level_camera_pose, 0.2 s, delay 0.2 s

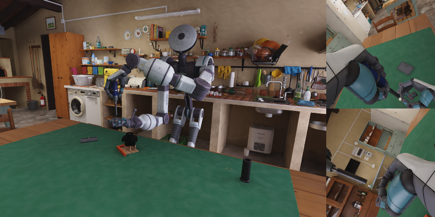R -299 357 1197, 10 -20 -97, -99 3 -11, 0, tips 24 50 133, 27 68 135, 9 56 79. L -302 172 1204, -4 100 2, 100 4 -5, 26, tips 21 -33 153, 34 -79 154, 9 -81 154. Base. Camera 531, 1 21 98, 100 -2 0
R425589549510480403401503489000t500500500i500500500m500500500 L424543551496600502600504495026t500500500i500500500m500500500 B500500500

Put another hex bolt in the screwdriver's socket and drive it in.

Rt500503498i501495497 L425545551496600502600504495012t502472491i497512496m500513495
